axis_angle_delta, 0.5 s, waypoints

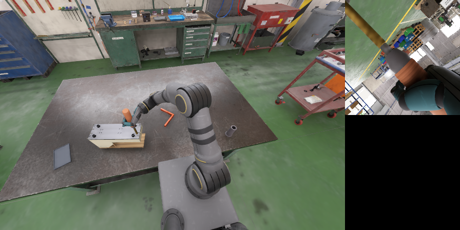R 367 338 1073, 8 99 -6, -99 7 -9, 0, tips 30 55 86, 17 30 60, 5 29 59. Base. Camera 12 145 1549, 58 -12 -81, -20 -98 0

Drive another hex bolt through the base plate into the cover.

position: -3.3 -3.4 -0.3; rotation: 0.24 -0.60 0.77 33.8; thumb: -0.2 0.3 -0.3; index: 0.2 0.8 -1.4; middle: 0.0 1.0 -1.2
